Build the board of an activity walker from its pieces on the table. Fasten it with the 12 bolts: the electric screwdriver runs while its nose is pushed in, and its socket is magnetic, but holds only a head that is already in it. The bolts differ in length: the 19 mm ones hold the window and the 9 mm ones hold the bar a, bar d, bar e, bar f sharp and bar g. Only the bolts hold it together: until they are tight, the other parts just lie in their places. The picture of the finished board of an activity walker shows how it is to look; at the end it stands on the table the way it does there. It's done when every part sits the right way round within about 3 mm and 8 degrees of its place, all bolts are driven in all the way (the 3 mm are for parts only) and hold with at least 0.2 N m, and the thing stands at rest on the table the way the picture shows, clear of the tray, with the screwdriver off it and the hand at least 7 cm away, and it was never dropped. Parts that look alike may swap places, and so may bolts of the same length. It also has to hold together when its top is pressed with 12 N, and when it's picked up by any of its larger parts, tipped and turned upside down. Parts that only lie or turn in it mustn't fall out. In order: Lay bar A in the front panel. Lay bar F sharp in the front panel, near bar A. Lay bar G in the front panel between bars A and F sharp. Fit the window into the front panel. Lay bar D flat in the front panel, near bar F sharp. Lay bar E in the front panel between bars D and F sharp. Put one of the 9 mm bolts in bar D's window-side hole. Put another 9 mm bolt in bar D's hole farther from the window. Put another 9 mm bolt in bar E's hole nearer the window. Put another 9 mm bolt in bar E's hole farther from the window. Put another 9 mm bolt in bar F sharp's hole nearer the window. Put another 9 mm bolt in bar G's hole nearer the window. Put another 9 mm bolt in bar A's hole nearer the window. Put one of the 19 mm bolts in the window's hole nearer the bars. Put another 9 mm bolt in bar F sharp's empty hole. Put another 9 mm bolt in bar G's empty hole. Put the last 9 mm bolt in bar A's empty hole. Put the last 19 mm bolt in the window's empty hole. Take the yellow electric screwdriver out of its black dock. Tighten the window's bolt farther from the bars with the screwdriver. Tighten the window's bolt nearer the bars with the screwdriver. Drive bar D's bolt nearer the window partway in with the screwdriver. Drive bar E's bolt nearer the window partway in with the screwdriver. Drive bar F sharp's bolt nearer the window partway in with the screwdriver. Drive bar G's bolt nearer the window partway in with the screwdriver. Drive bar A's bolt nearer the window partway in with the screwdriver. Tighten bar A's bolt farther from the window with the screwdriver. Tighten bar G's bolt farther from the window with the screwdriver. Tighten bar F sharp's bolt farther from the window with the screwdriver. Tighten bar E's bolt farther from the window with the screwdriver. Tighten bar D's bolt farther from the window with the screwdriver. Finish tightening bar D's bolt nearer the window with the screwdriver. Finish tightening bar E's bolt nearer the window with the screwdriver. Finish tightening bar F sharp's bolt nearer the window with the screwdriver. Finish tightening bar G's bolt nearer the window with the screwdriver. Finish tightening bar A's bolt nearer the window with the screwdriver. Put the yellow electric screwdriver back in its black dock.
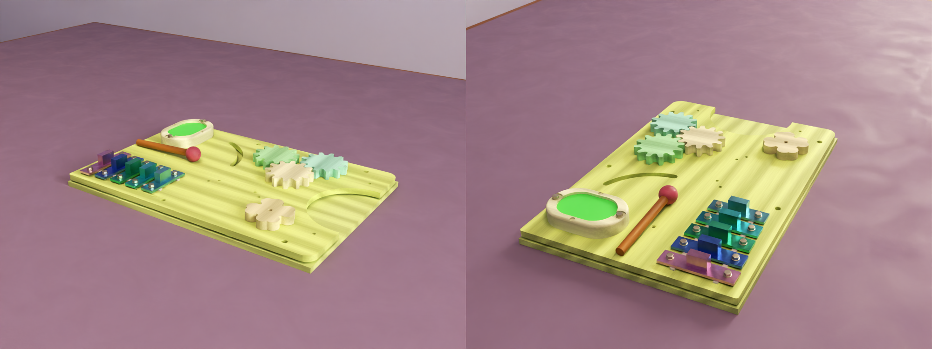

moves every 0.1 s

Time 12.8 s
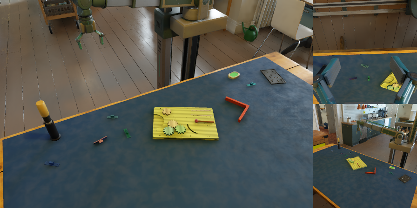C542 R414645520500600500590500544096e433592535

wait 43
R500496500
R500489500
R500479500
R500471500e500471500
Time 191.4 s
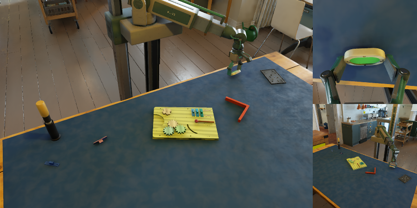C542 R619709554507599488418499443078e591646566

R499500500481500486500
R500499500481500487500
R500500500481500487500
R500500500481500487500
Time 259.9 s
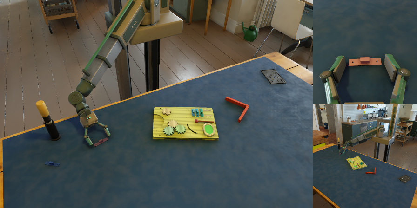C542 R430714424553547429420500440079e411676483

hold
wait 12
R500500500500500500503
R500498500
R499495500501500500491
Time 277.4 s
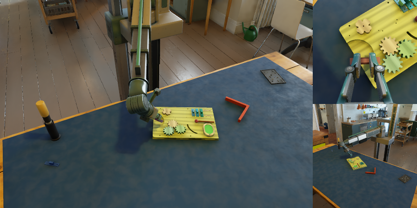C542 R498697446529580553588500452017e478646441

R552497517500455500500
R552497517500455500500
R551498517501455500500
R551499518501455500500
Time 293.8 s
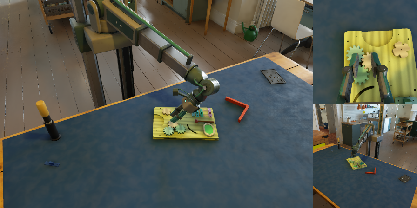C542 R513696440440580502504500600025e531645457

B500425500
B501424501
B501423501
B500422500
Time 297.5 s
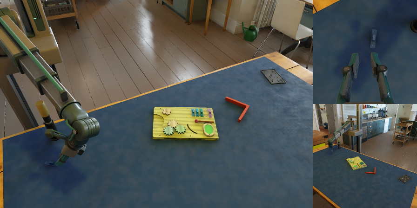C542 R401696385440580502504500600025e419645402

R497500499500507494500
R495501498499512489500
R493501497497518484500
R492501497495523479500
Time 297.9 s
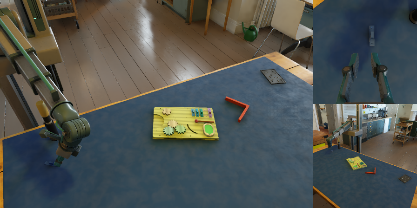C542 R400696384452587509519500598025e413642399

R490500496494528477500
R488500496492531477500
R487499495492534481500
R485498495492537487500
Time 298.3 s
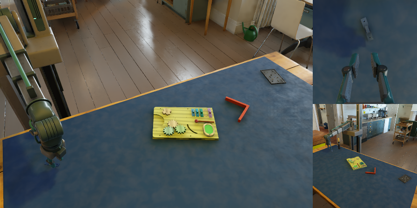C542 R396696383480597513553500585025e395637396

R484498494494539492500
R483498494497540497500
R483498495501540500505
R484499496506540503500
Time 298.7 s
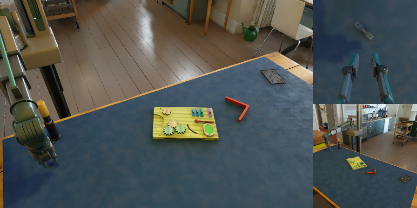C542 R390695381490598517586500551026e384635394

R484499496511538505500
R485499496517536506500
R486500496522533505503
R488501497524530503500
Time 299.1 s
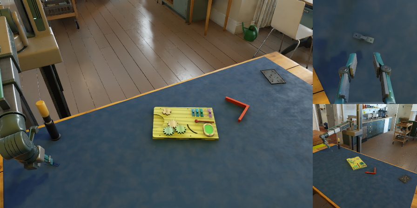C542 R385695380496592539599499511034e378637382

R489503497523525502500
R491504497520520500500
R494505498515515500500
R497506498509509499500
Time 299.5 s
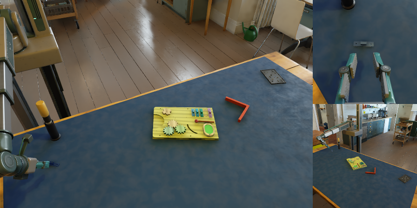C542 R382696379508581558599500487034e370644370

R499505499504505500505
R499503500
hold
R500500500500500500496
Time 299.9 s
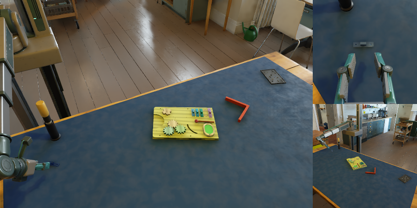C542 R382697379509580559599500484039e368646368

hold
hold
hold
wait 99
R500501501
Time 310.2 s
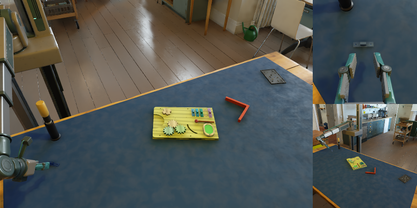C542 R382697379509580559599500484036e368646368

R500502503
R500505506500500499496
R500510511500501499500
R500515517500501500493
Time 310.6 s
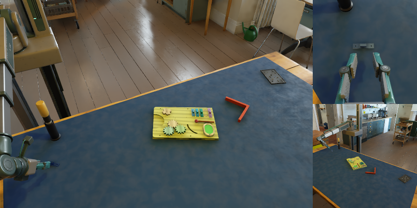C542 R382700381510580559599499484028e368648370

R500519521500502500500
R501521524500502500500
R501521522
R501520518
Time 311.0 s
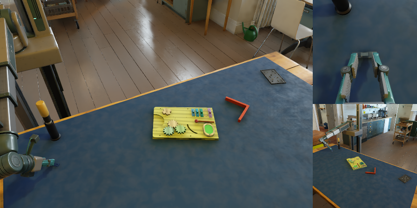C542 R382706389511580559598499482029e367653377

R501516513500501500500
R501513509
R501508505
R500506503500500500485
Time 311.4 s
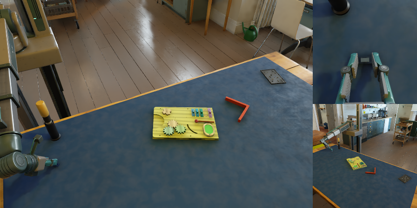C542 R382711392512580559598499481029e367657380

hold
hold
hold
hold
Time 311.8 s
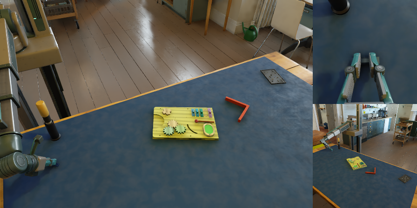C542 R382711392512580559598499482017e367658381

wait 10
R501498500
R501494500
R501487500
R501479500
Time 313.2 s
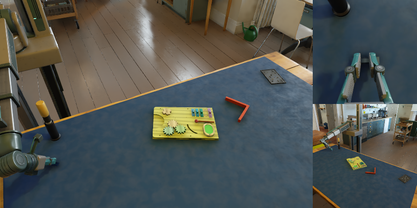C542 R382709392511580559598500482017e367657381

R501472501
R501467501
R500470501
R500475501
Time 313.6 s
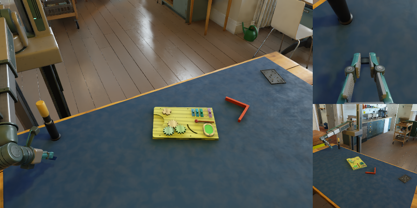C542 R383698392512580559598499482017e367648381

R500485501
R500492500
hold
hold
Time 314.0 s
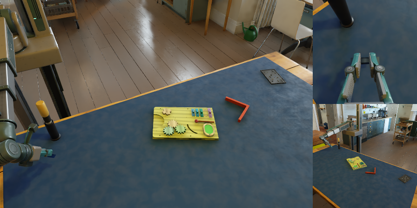C542 R383696393512580559598500482017e367644381

hold
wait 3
B500503500
B500509500
B500516500
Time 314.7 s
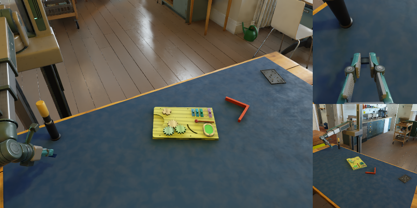C542 R384696393512580559598499481017e369645382

B500522500
B500528500
B500534500
B500540501
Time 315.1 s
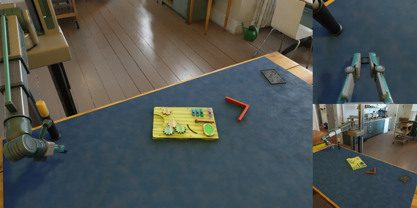C542 R395696399512580559598499482017e378645387

B500545501
B500550501
B500555500
B500560500
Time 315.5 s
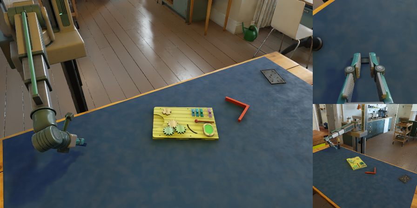C542 R415696408511580559598499482017e397645396

B500563500
B500567501
B500570501
B500572501
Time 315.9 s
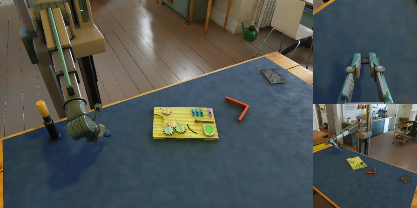C542 R440696421511580559598500482017e422645408

B500574500
R500500500 B501576500
B501578501
B500578501
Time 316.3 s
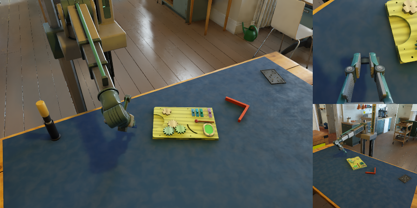C542 R469696435511580559598500482017e450645422

B500578501
B500577500
B500576501
B501575501
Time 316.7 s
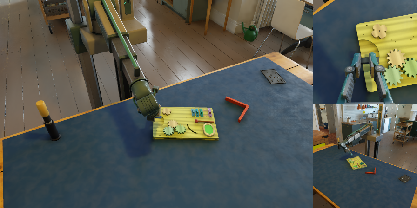C542 R498696449511580559598500482017e479645436

B501573501
B500570500
B500567500
B501563500
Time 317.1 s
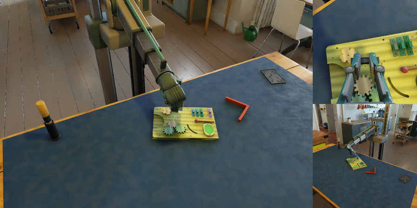C542 R523696462511580559598500482017e505645449

B501560501
B500555501
B500551501
B500545500
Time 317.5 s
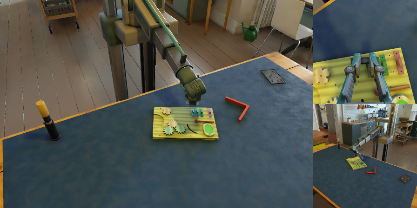C542 R544696472511580559598500483017e527645459

B500540500
B501535500
B501529500
B500523500
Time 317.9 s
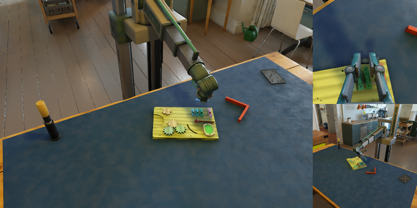C542 R556696478511580559598500483017e540644466

B500516500
B500510500
hold
hold
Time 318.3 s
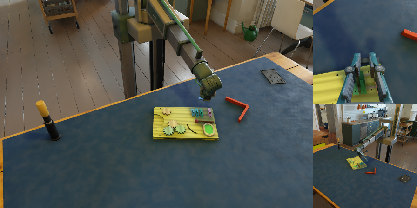C542 R559696479511580559598500483017e544645468

hold
hold
hold
hold
hold
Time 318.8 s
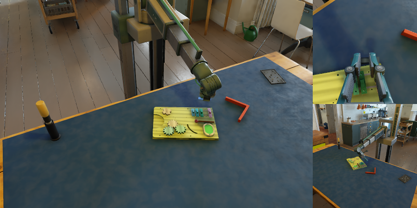C542 R559696479511580559598500483017e544645468

hold
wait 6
R500500500500499500500
R500500499500496500500
R500499498500490500500
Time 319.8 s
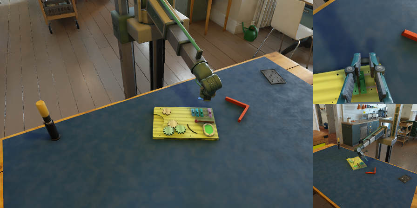C542 R559696479509580560599500485017e544645468

R501499495500482500500
R501498493500474500500
R501499491500466500500
R501498490500460500500
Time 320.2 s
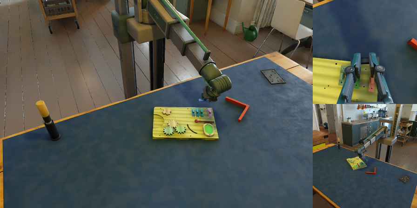C542 R560695477491580559599499516017e553644465

R500499489500456501500
R501498489500455501500
R501498488500455501500
R501498488500455500500
